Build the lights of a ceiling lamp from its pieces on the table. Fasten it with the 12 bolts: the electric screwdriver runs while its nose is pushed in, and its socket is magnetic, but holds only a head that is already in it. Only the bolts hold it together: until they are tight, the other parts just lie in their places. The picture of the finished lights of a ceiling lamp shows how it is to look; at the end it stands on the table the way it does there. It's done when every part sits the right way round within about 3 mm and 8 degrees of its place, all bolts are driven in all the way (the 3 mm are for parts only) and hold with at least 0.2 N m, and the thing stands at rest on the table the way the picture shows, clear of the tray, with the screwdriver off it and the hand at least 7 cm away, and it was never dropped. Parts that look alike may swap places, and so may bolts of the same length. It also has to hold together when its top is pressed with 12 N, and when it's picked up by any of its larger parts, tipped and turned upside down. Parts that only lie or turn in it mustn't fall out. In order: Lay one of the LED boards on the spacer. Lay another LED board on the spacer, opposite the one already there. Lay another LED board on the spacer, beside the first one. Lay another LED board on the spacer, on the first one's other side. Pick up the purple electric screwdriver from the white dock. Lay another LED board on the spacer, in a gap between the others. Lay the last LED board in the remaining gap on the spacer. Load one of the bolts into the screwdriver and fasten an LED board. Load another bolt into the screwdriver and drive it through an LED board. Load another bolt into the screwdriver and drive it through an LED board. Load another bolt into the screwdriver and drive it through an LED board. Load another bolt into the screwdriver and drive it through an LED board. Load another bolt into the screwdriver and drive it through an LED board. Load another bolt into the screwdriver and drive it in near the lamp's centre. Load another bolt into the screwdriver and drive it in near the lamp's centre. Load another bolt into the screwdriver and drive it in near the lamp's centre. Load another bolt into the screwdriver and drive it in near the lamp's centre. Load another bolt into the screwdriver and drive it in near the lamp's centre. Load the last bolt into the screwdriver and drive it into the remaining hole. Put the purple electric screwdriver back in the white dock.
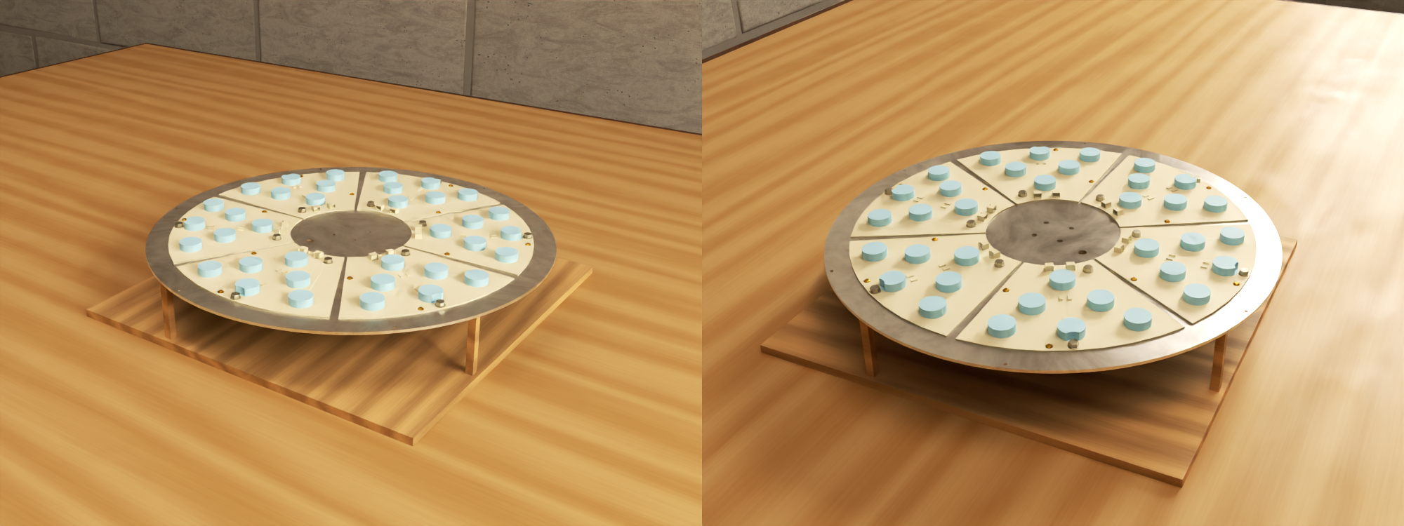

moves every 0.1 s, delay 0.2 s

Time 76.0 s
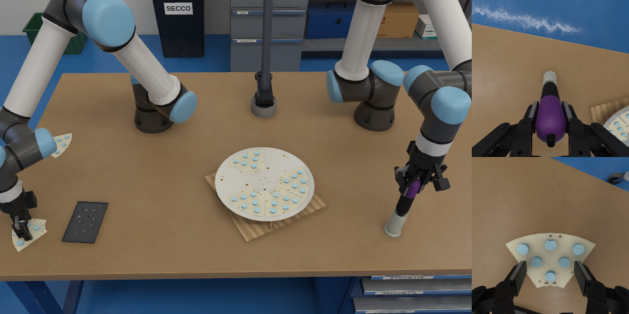C545 R352753431499600500464500593071 L620709432500600501402500480035

hold
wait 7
R500500500500500500460
R500500500500500500460
R500501500500500500460
R500501500500500500490
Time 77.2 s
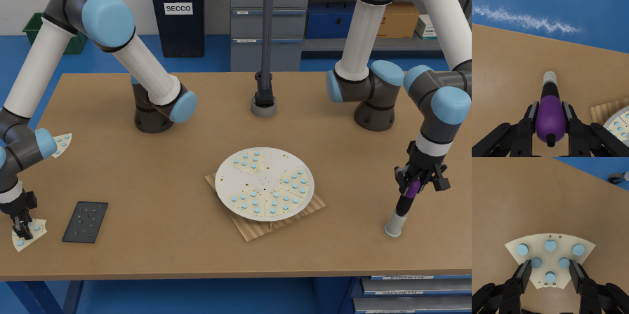C545 R352753431499600500464500593057 L620709432500600501402500480035

R500501500500500500490
R500498500500500500490
R500493500
R506488501
R515485504500501500500
R527486507500502500500
